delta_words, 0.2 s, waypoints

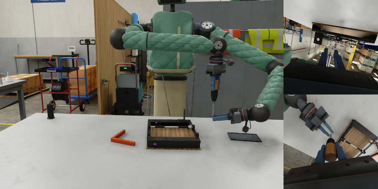R 366 212 1130, 1 100 0, -74 0 -67, 31. L 377 369 1126, -91 23 35, -36 0 -93, 20. Camera 475, 0 21 98, 100 0 0

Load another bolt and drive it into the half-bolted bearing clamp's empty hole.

R left 2 up 17 close 10 L right 18 up 4 near 6 tipaway 0
